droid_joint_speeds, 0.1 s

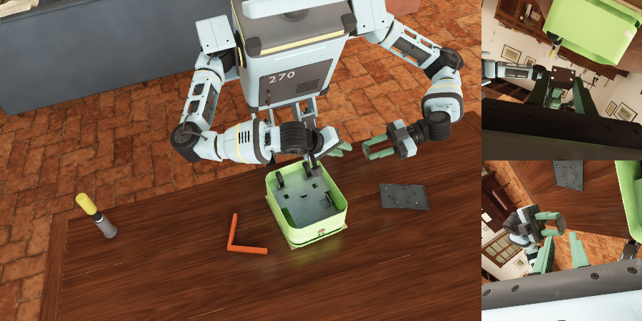R joints 97 32 -72 103 105 -59 -108, 462 26 1029, -9 76 -64, -19 -65 -74, 24. L joints 62 53 -49 104 132 -58 -64, 442 128 966, -9 -96 -25, 98 -3 -21, 36. Torso joints 438. Base. Camera 1095 -323 1862, -64 5 -77, 23 97 -13

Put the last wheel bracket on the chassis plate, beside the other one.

[0.00, 0.00, 0.00, 0.00, 0.00, 0.00, 0.00, 0.78, 0.02, -0.39, 0.06, -0.13, 0.02, 0.10, -0.03, 1.00, 0.000, 0.000, 0.000, 0.00]
